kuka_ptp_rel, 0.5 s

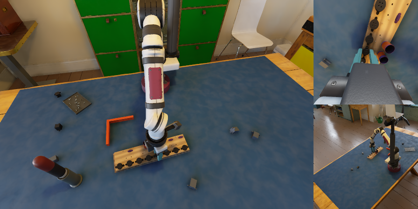R joints 9 46 95 -12 44 54, 431 -67 31, 0 0 -100, -96 -27 0, 22. Camera 654 -95 614, -63 9 -77, 18 98 -3

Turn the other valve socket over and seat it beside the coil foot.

PTP_REL {A1 -0.02, A2 0.25, A3 -0.06, A4 0.06, A5 -0.22, A6 0.08}
GRIP(19.5)
